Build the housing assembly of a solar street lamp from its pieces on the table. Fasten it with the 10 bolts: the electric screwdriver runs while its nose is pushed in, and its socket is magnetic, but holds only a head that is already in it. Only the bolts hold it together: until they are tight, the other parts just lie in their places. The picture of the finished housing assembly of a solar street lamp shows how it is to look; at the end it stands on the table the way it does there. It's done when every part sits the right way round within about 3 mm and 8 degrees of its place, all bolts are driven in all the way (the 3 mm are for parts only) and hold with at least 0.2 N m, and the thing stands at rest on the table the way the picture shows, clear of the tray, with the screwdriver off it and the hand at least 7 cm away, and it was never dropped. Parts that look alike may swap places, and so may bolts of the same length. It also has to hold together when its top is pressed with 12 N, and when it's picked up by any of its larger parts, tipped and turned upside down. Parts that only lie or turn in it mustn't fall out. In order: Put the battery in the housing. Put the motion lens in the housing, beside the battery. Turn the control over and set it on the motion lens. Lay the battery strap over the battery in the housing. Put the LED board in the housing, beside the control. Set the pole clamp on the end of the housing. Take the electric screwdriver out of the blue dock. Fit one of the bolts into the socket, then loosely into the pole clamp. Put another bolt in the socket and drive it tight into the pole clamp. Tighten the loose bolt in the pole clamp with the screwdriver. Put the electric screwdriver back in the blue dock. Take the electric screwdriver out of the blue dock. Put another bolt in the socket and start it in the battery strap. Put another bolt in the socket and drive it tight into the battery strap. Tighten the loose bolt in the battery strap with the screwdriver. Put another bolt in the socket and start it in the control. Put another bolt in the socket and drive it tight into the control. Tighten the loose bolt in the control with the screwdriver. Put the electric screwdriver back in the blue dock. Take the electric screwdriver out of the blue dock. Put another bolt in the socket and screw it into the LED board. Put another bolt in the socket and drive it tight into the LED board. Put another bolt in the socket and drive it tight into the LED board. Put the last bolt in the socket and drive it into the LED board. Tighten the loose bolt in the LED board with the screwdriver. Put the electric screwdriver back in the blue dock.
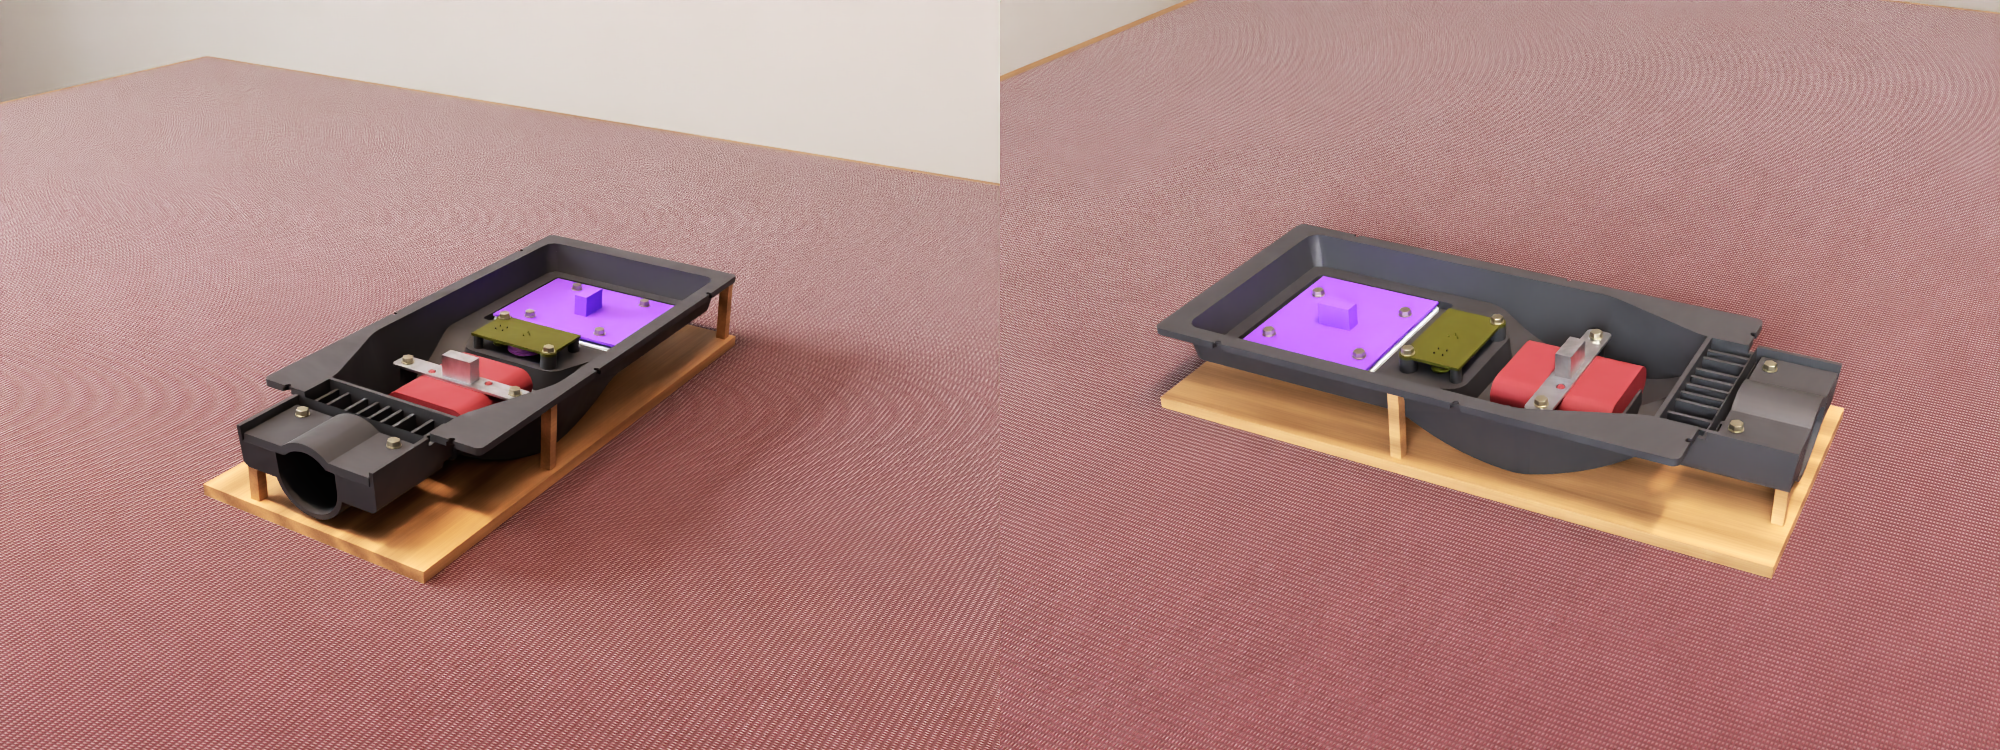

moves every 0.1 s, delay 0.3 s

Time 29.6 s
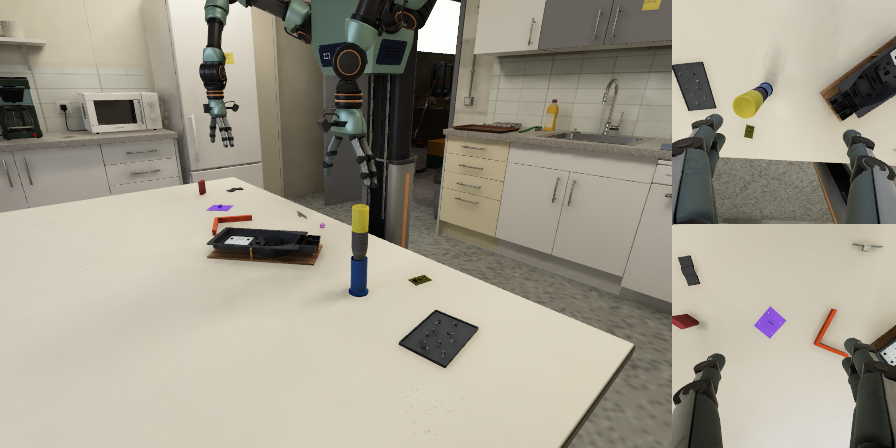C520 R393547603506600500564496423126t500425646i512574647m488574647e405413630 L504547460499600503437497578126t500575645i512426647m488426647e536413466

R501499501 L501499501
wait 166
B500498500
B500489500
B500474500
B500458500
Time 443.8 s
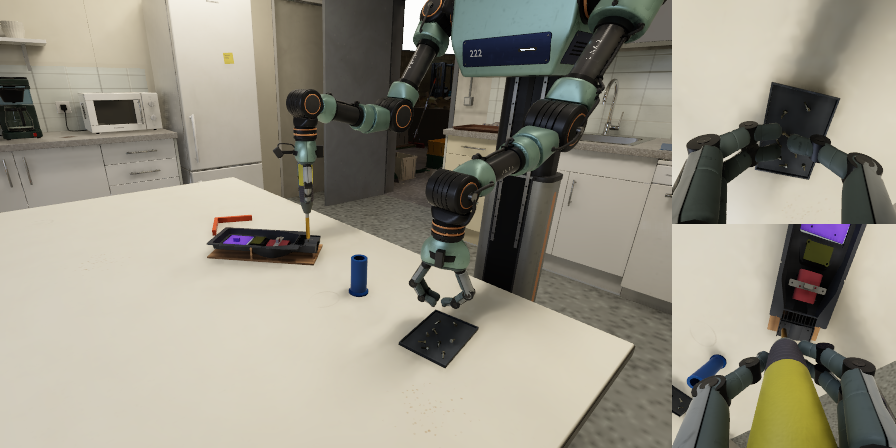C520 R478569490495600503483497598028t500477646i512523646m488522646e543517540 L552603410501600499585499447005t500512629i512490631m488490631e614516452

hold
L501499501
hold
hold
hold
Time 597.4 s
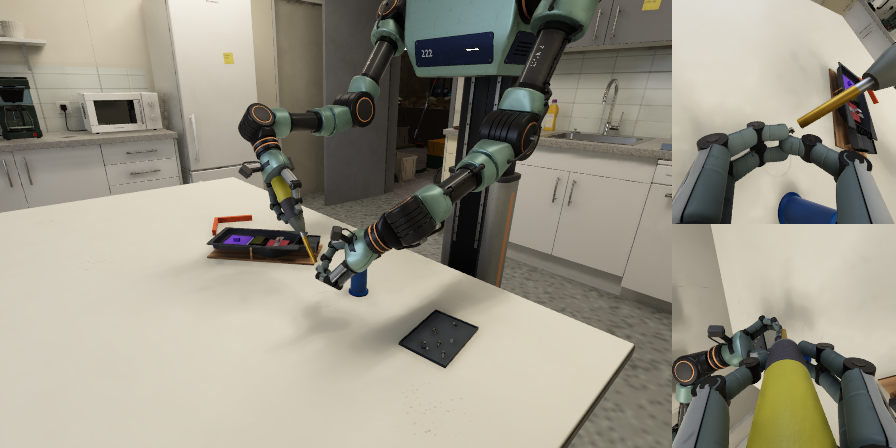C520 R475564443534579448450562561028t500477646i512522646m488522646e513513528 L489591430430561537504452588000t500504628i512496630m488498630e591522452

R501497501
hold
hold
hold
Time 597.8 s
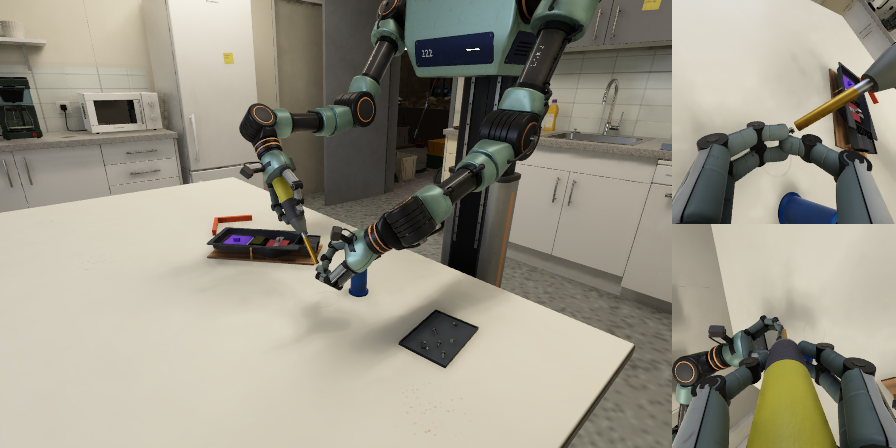C520 R476564442534579448450562561028t500477646i512522646m488522646e513513528 L489591430430561537504452588000t500504628i512496630m488498630e591522452

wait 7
R501498501
R502499501
R502500500
R502501500
R502500499
R502500499m500481493
R503500499 Lm500504498
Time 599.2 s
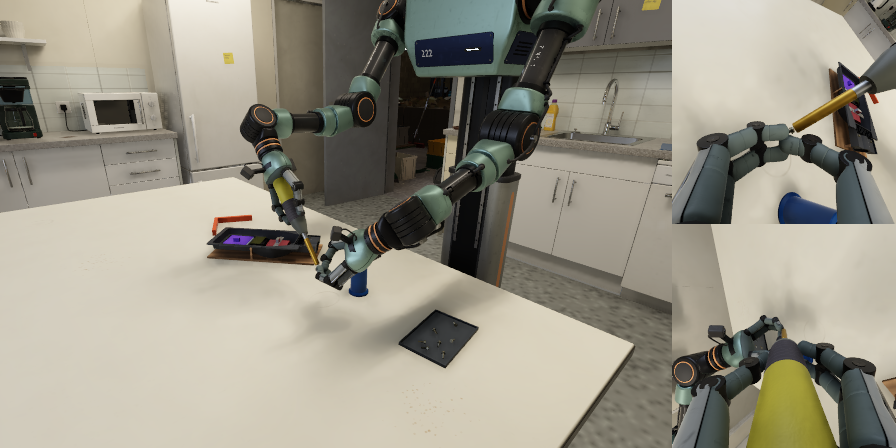C520 R477565442534579448450562561028t500477646i512522646m488522646e514513528 L489591430430561537504452588000t500504628i512496630m488498630e591522452

R502500501
R501499502499499501500
R500498501498497502500 Lm500503498
R500498500497495504500
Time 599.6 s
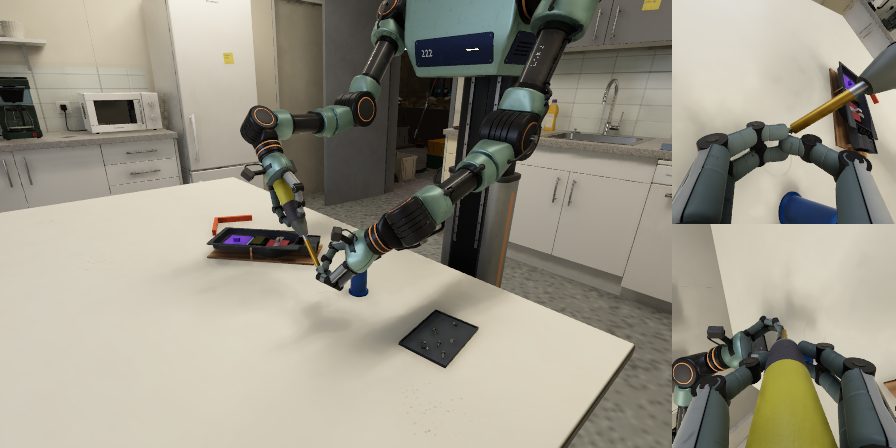C520 R477565442534579448450562561028t500477646i512522646m488522646e514513527 L489591430430561537503452588000t500504628i512496630m488498630e591522452

R501497500497494505500 Li500505497
R503497500496493505500
R503497501495492506500
R503498502495490507500
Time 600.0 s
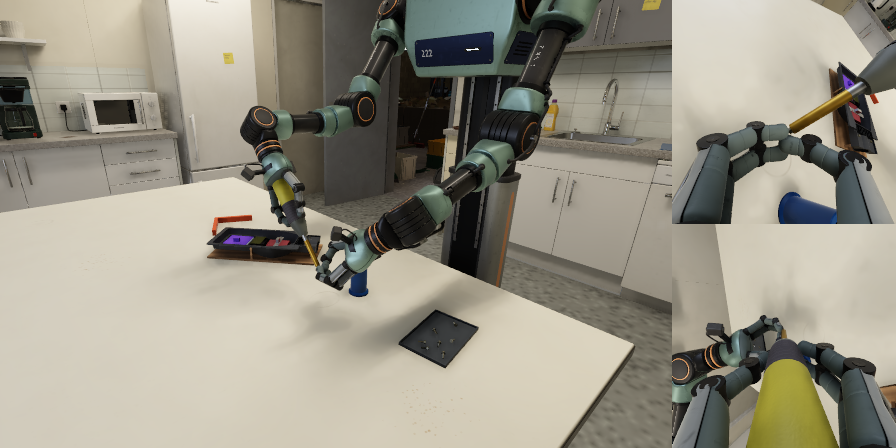C520 R477565442533578448445561556028t500477645i512522646m488522646e514513527 L489591430430561537503452588000t500504628i512496630m488497630e591522452

R502499503494489508500
R502499503493488508500
R501500502492486509500
R500499501492486510500
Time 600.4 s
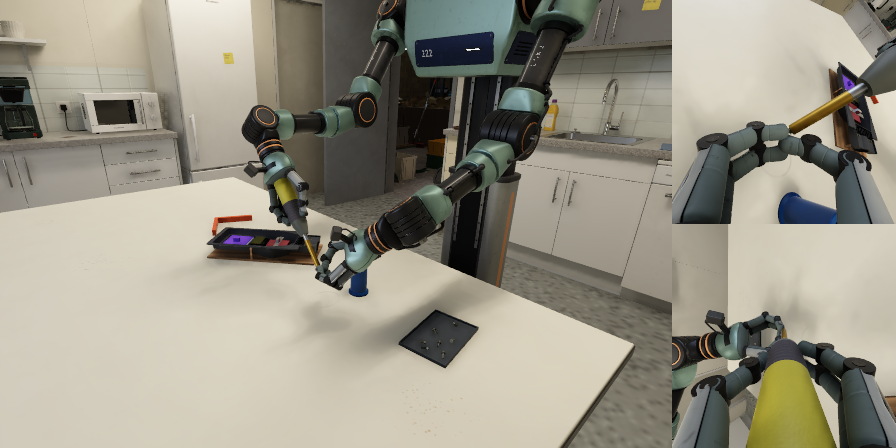C520 R478565442533578447433559545028t500477646i512522646m488522646e514514528 L489591430430561537504452588000t500503628i512496630m488497630e591522452

R500498501492487510500
R501498501494489508500
R501498501497495503500
R501498500502503498500 Lt500496498
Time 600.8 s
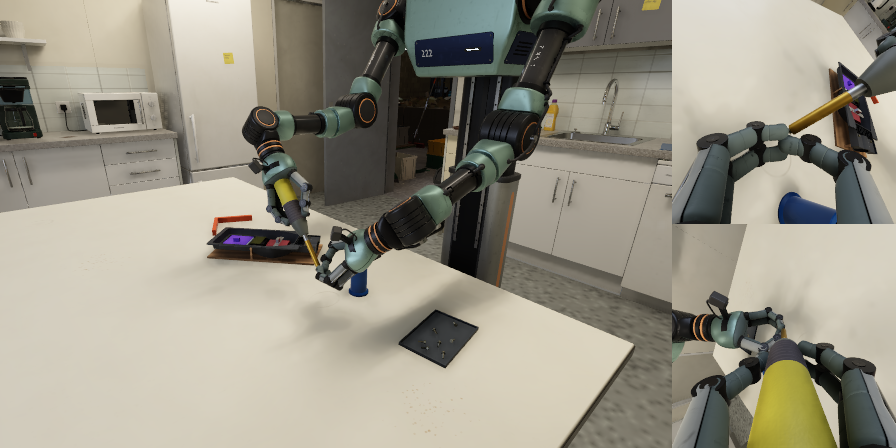C520 R478565442533576445419553525028t500477646i512522646m488522646e515514528 L489591430430561537504452587000t500503628i512496630m488497630e591522452

R501498500506511493500
R501497500509517489500
R501498500511520487500 Lt500497498i500504498m500503498
R501498500512520486500
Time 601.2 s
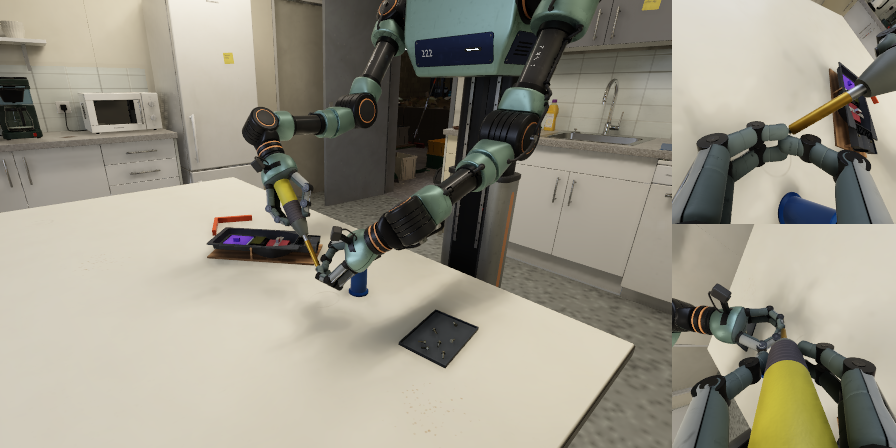C520 R478565442533576444417552521028t500477646i512522646m488522646e515514529 L489591430430561537504452588000t500503628i512496630m488497630e591522452

R501498500512520486500
R501499500511520486500
R501498500511520487500
R500498500511520487500
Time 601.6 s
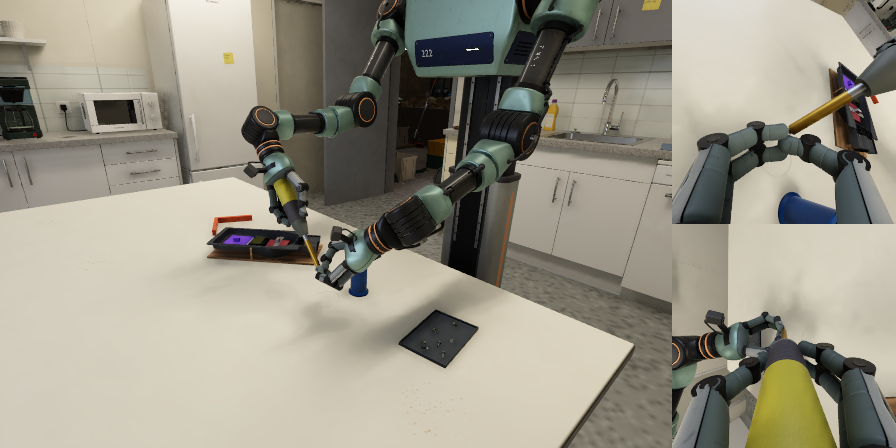C520 R477565442534578447438560550028t500477646i512522646m488522646e514513528 L489591430430561537504452588000t500503628i512496631m488497630e591522452

R500498500511520487500
R500498501511520486500 L501498501
R501498501511519487500
R501498500510516489500
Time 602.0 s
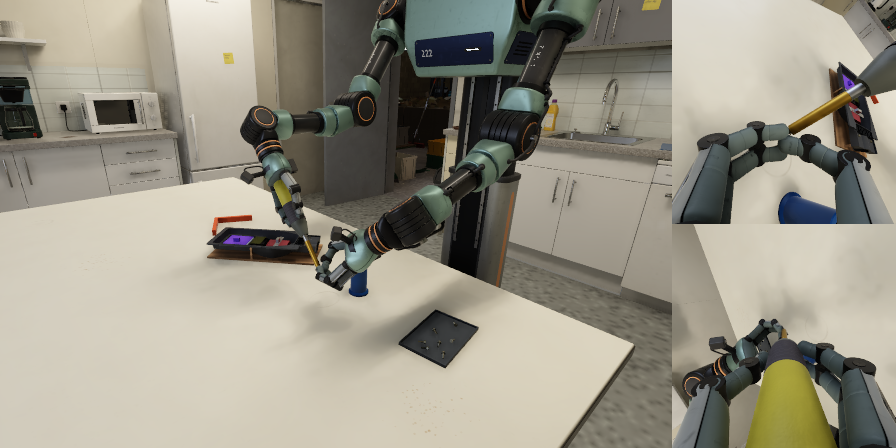C520 R477566441534579450467560573028t500477646i512522646m488522646e514513527 L489591430430561537504452588000t500503628i512496631m488497630e591522452

R501498500506511492500 Lt500491494i500509494m500509495
R501498501501503498500 Lt500493495i500507495m500508496
R501499501496493505500 Lt500496497i500505497m500506498
R502499501492484511500 Lt500499500i500503498m500503499
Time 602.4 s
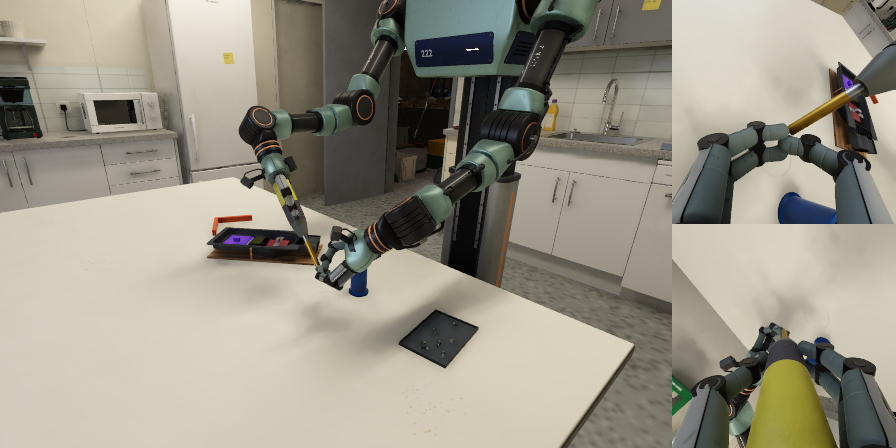C520 R476566442536580453497552585028t500477646i512522646m488522646e513512526 L489591430430561537504452588000t500503628i512496631m488497630e591522452

R502498501489480514500 Li500502498
R502498502487478515500 Lt500499500
R502498502487478515500 Li500503498m500504498
R502498502489481513500 Lt500498499
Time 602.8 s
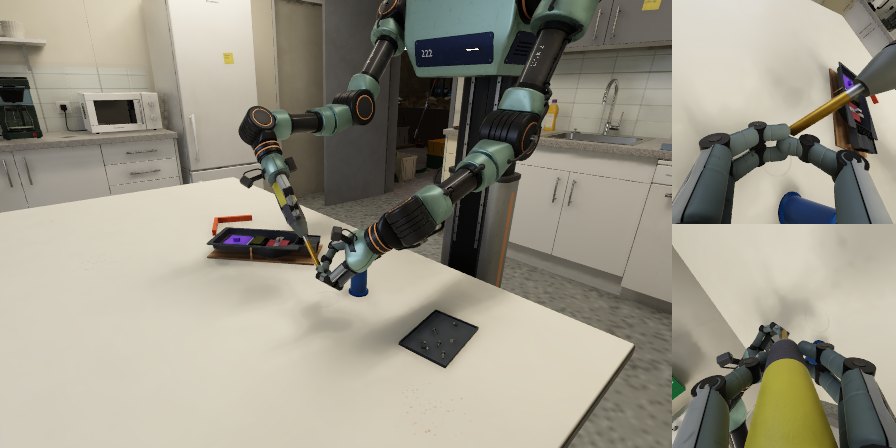C520 R476566441535580452482557580028t500477646i512522646m488522646e513512526 L489591430430561537503452588000t500502627i512497631m488497630e591522452

R502498501494490508500 Li500504497m500505498
R501498501498497503500 Lt500497498
Li500505497
Lt500496497i500505496m500506497
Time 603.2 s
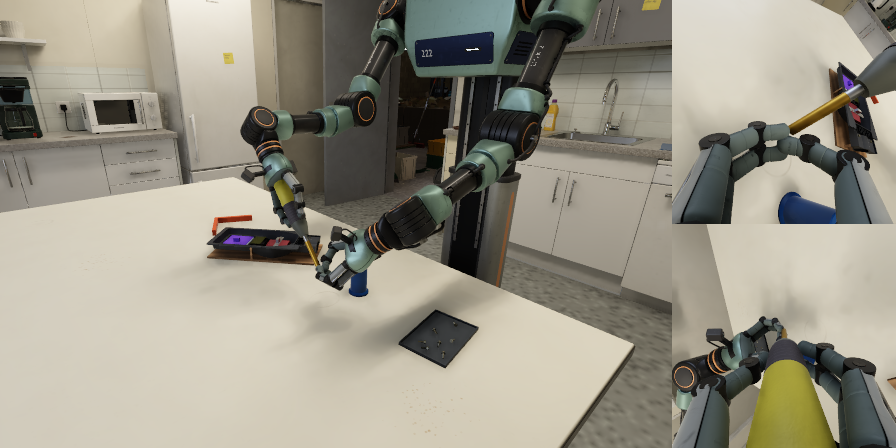C520 R477566441534579448450562561028t500477646i512522646m488522646e514513527 L489591430430561537504452588000t500502628i512497631m488497630e591522452

Lt500495497
Li500506496
Lm500507496
Lt500494496i500507495
Lm500508496
Lt500493496i500507495
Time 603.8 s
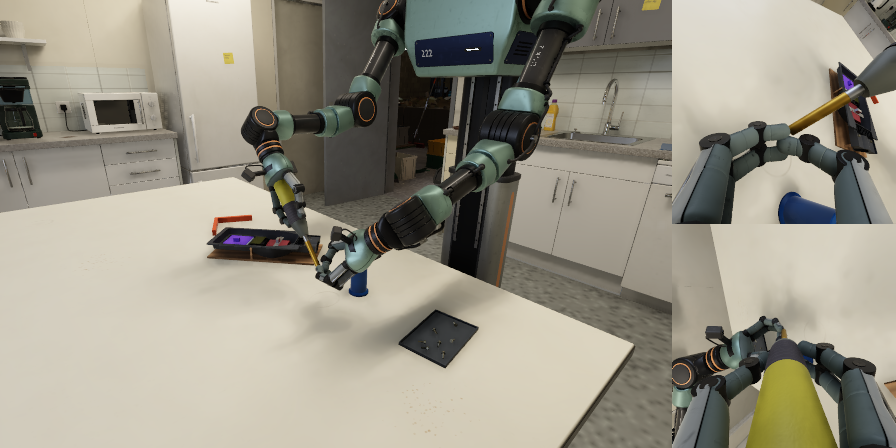C520 R477566441534579448449561561028t500477646i512522646m488522646e514513527 L489591430430561537504452588000t500502628i512497631m488498630e591522452

Lt500493495m500508495
Lt500493495i500508494m500509495
L501499501i500507495m500508495
Lt500499498i500502497m500503497
